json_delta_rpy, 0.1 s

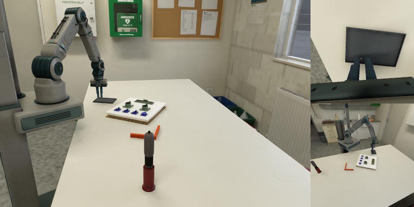R 453 275 45, 0 0 -100, 80 -60 0, 12. Base. Camera -253 -1186 569, 60 72 -34, 77 -64 2

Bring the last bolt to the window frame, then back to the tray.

{"arm": {"position": {"x": -1.1, "y": 0.9, "z": -3.0}, "rotation": {"roll": 0.0, "pitch": 0.0, "yaw": 1.5}}}
